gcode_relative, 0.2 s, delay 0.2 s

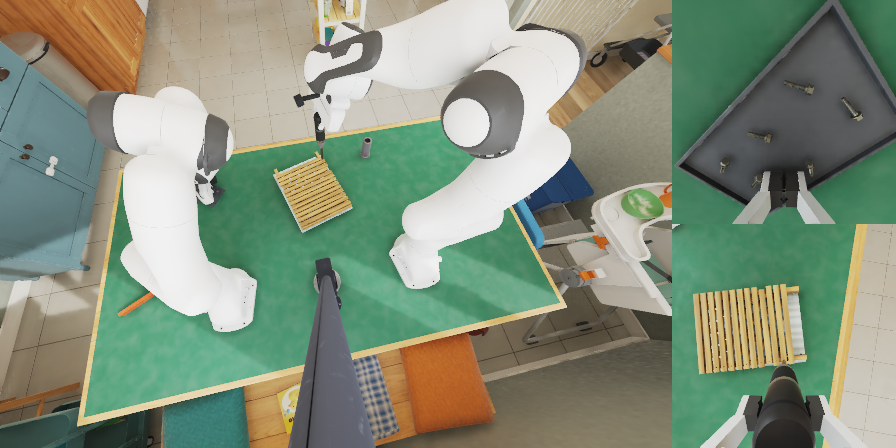R 525 -81 279, -7 40 -91, 99 17 0, 36. L 503 431 17, 0 0 -100, 98 18 0, 3. Camera -105 -12 887, 35 -7 -93, -21 -98 0

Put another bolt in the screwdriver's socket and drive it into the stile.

T1 G91 G1 X0.1 Y0.1 Z-2.7 A0.0 B0.0 C0.0 S0.0
T2 G91 G1 X0.0 Y0.0 Z0.0 A0.0 B0.0 C0.0 S5.4
